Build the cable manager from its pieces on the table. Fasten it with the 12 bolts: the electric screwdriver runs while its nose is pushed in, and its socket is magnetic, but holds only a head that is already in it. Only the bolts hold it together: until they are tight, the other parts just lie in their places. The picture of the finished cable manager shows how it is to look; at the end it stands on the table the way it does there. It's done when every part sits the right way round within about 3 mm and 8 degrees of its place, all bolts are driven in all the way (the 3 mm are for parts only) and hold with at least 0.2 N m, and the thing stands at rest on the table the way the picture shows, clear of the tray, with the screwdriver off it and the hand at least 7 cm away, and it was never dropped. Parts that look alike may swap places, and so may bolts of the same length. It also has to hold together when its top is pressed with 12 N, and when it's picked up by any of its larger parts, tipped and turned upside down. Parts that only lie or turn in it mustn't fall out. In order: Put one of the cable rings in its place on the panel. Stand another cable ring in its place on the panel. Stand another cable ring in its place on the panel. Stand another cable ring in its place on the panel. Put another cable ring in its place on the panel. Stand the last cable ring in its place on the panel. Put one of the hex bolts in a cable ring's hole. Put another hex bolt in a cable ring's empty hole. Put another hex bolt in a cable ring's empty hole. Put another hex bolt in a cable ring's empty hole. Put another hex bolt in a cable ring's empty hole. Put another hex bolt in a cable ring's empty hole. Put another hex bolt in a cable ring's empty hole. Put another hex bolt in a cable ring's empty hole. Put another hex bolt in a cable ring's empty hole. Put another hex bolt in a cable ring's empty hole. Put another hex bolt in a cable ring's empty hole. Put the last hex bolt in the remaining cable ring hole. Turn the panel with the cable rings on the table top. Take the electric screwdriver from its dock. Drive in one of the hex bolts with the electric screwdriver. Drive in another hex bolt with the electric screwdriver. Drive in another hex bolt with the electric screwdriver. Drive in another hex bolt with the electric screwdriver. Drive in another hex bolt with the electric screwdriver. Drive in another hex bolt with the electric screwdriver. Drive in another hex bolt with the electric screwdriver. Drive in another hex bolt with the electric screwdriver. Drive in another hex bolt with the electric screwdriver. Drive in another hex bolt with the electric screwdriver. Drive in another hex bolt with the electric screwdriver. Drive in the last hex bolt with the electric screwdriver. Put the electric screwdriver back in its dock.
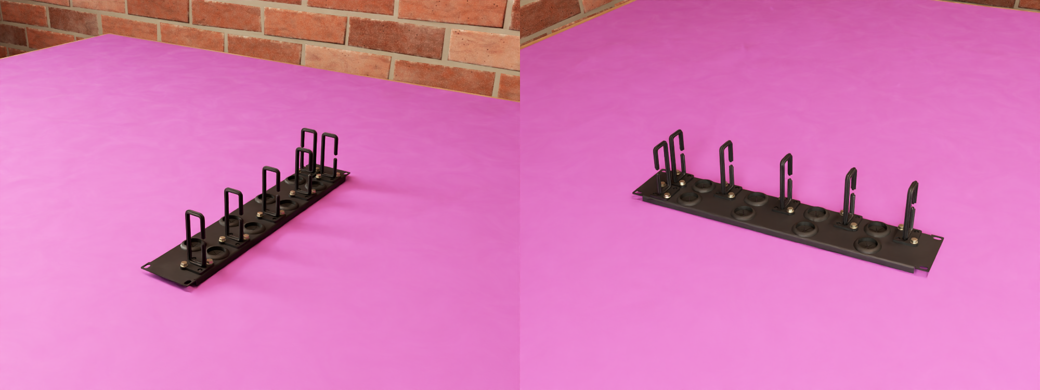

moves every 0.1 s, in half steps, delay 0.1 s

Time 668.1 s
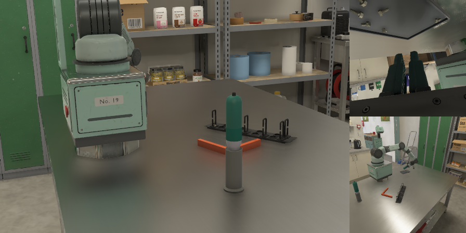C515 R427597683461557428587497450011e434508668

R482532513501496508500
R493524507501500504500
R498516502
hold
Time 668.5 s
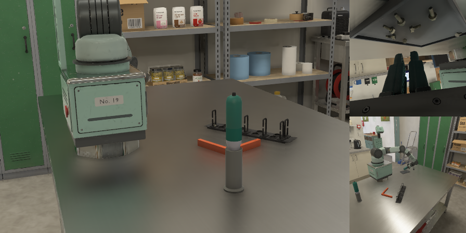C515 R424603685460556428587500451011e435515668

hold
hold
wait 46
R500502500
R500508500
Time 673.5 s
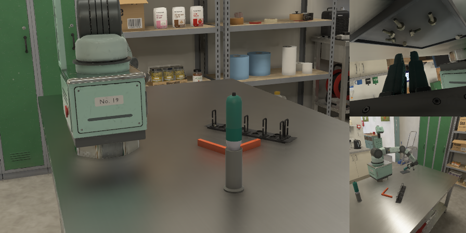C515 R424603685459556428587500451011e435515668

R500514502
R500514502
R500512500
R500510500
